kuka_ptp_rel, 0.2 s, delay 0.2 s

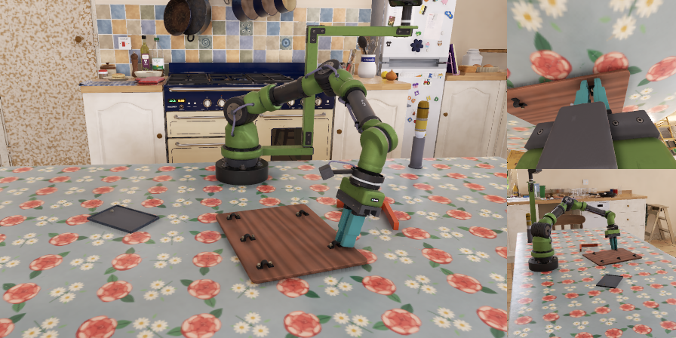R joints -55 66 -55 70 -121 -79 105, 492 188 24, 6 -26 -96, 98 22 0, 12. Camera 1259 -83 433, -95 9 -31, 9 100 1

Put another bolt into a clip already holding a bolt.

PTP_REL {A1 -0.07, A2 -0.49, A3 -0.19, A4 -0.09, A5 -0.07, A6 -0.62, A7 0.25}
